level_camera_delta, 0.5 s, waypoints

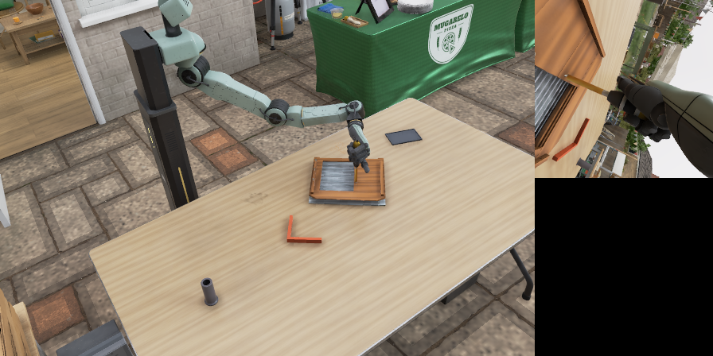R 200 1161 1490, -69 34 -64, 69 3 -72, 0, tips 78 115 95, 28 41 89, 7 38 72, -15 38 67. Base. Camera 1331, -6 63 78, 100 10 0

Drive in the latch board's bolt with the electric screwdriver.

R498507499500500500501t501499501i500501497m500501497r500502497
